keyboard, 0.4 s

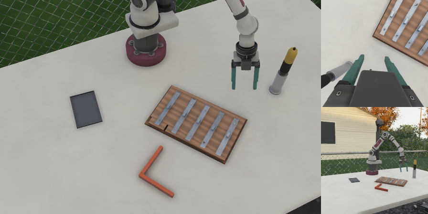R 302 968 747, 12 96 -24, -98 15 11, 62. Camera 1071, 0 83 56, 100 0 0

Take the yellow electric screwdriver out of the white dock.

> d50 r31 w59 k13 q17 j1
